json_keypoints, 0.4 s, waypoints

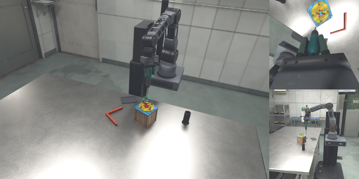R 18 -418 321, 15 -15 -98, -68 -74 1, 30. Base. Camera 270 -1441 872, -27 80 -54, 94 35 5
{"arm": {"points": [0.3, -399.8, 438.3, 35.5, -399.3, 320.8, 1.4, -436.3, 321.2]}, "base": [0.0, 0.0, 0.000]}

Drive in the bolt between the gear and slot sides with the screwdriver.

{"arm": {"points": [0.2, -399.4, 438.9, 25.2, -410.1, 321.6, 11.7, -424.8, 321.8]}}
